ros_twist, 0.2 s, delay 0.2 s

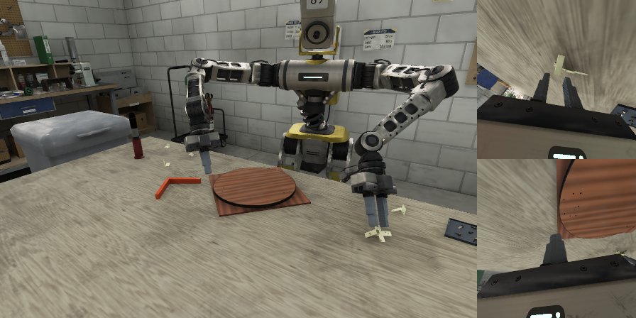R 564 -243 98, 31 33 -89, -73 68 0, 0. L 608 279 54, 59 23 -78, -66 69 -30, 27. Base. Camera 1301 225 481, -84 -40 -37, -42 91 -4

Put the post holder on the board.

right_twist: {linear: {x: 0.000, y: 0.000, z: 0.000}, angular: {x: 0.00, y: 0.00, z: 0.00}}
right_gripper: {position: 0.000}
left_twist: {linear: {x: 0.006, y: 0.003, z: -0.018}, angular: {x: 0.00, y: 0.00, z: 0.00}}
left_gripper: {position: 0.023}
cmd_vel: {linear: {x: 0.000, y: 0.000}, angular: {z: 0.00}}
